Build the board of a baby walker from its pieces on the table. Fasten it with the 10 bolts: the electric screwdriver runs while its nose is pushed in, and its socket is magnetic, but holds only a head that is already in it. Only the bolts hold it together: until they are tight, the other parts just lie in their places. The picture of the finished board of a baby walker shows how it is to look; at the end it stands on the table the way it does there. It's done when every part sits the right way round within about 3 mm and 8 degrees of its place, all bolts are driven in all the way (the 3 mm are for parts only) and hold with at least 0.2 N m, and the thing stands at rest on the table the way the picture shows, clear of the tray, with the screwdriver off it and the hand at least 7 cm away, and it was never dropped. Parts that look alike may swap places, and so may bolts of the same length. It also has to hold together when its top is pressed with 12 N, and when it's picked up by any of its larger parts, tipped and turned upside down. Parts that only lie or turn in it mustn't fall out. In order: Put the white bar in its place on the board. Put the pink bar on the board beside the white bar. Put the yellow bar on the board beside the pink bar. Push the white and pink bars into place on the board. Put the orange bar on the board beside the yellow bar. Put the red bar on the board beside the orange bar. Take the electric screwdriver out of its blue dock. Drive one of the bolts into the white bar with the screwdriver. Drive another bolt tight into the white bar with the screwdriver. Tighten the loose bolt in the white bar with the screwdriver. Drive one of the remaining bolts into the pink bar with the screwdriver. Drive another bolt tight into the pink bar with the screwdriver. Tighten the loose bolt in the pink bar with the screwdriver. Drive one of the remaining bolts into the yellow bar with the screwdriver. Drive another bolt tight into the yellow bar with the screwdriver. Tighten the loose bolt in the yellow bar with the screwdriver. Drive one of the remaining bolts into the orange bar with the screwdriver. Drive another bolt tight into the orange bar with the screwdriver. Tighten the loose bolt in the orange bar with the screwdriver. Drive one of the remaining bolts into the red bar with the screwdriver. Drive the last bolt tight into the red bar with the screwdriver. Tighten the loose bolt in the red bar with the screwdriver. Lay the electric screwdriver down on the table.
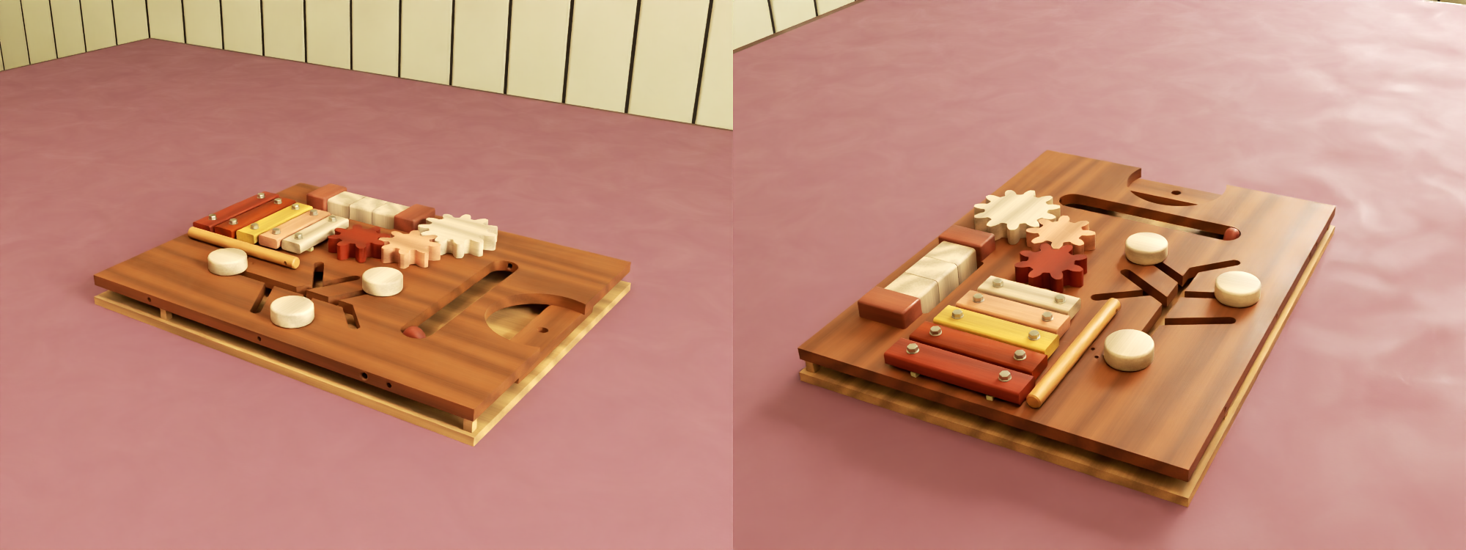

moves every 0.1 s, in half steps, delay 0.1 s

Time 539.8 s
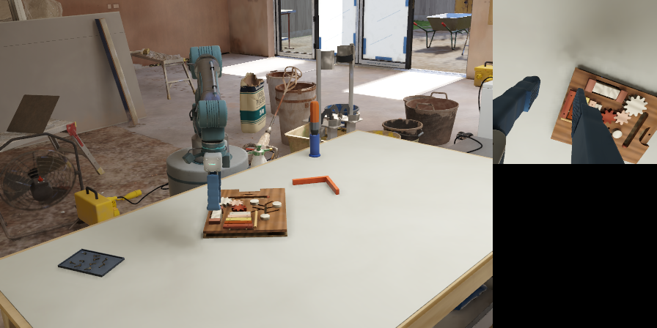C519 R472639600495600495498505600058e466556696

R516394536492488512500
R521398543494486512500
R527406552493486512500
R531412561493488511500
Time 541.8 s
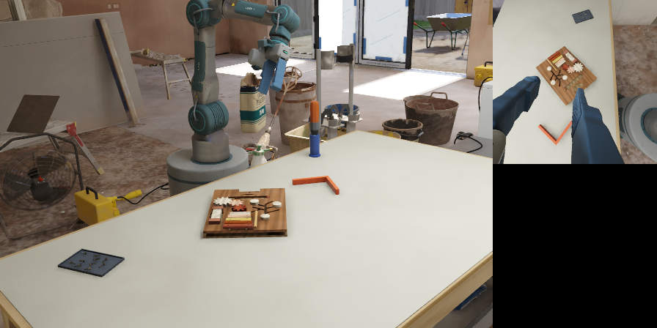C519 R513583683466583457447521582058e461523768

R547492596495486511500
R548494596495486511500
R547496598496488511500
R548498597496488511500
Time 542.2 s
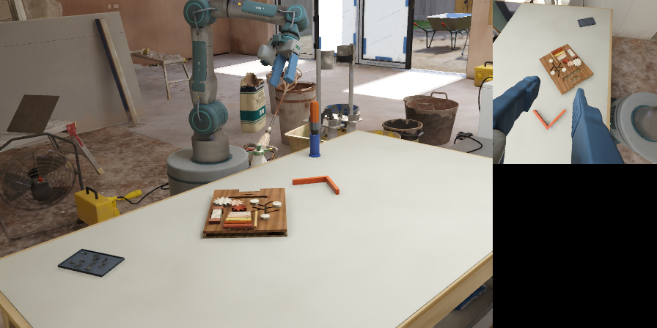C519 R522582702464578449438520576058e459523770

R548502597495488511500
R547504597495488511500
R546506596495488511500
R545508596495488511500
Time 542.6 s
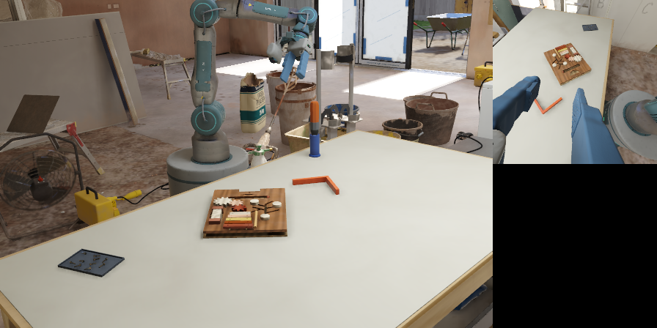C519 R533582722462572442429518568058e463523770

R546512595494488511500
R547516596494488511500
R547520597495488512500
R547524595495488512500
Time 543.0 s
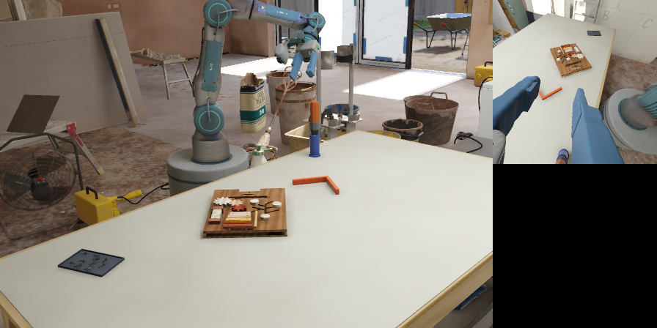C519 R544586745463565433421515559058e477525773

R547532593493488513500
R544538592493488513500
R541546588494488511500
R537554582494488511500
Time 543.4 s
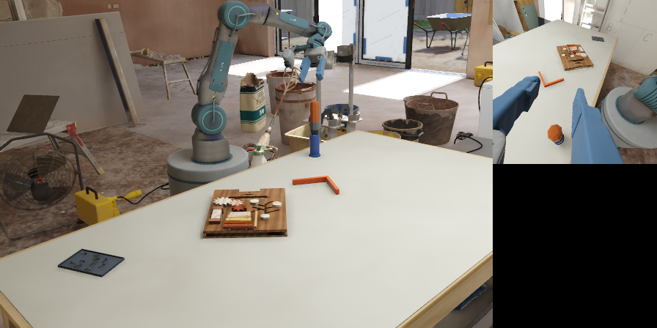C519 R553592762464558427415512551058e488528780

R537564576495488512500
R534574570494488512500
R529584561495486511500
R523590550495486510500
